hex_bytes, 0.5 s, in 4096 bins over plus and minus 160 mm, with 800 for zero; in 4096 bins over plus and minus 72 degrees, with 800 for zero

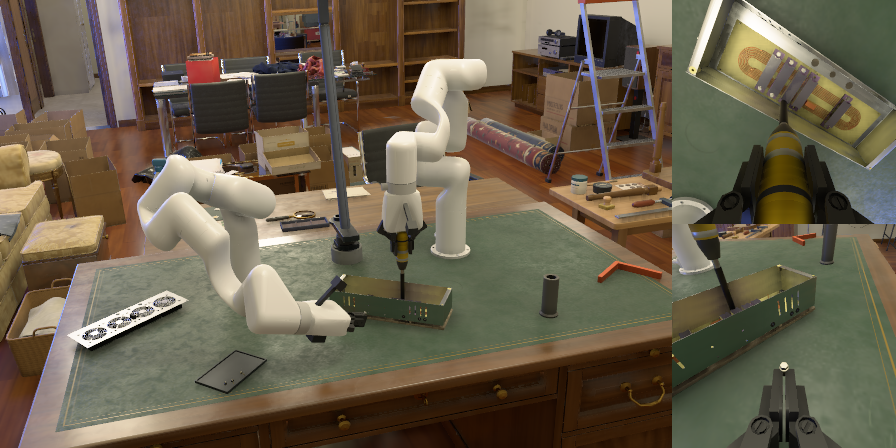R 11 785 1396, 82 33 47, 47 7 -88, 2. L 141 672 1581, 0 100 -1, -99 -1 -17, 32. Camera 856, -2 36 93, 100 5 0

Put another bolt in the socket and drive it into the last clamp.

8567F28CB8088197B4FFF800801800800800800FFF
